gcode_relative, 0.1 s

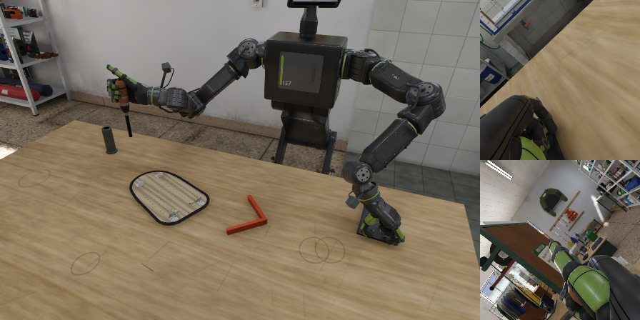R 580 -506 359, 87 -49 10, -50 -86 11, 0, tips 66 95 80, 21 43 79, 5 37 74, -11 39 75, -30 52 78. L 531 370 1, 1 -1 -100, -15 -99 0, 26, tips 19 -19 107, 16 -75 108, 6 -44 74, -10 -40 66, -21 -39 59. Base. Camera 1330 256 728, -78 -32 -54, -38 93 0

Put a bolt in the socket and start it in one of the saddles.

T2 G91 G1 X-5.3 Y0.5 Z0.2 A0.0 B0.0 C0.0 S27.3
